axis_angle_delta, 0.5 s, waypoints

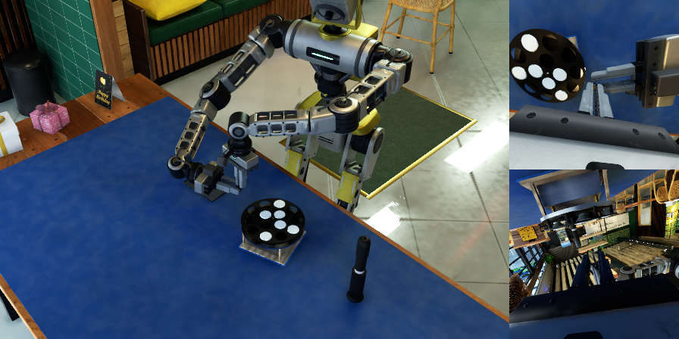R 519 -47 149, -17 98 -8, -98 -18 0, 16. L 513 -37 174, 1 0 -100, -25 -97 0, 6. Base. Camera 1542 733 1280, -63 -44 -64, -57 82 -1

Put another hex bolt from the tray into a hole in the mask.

right position: -0.5 -4.9 -0.9; rotation: -0.51 -0.85 0.15 16.3
left position: 1.6 7.1 -1.9; rotation: 0.92 0.34 -0.19 0.1; gripper: 0.0
base: 0.0 0.0 0.0
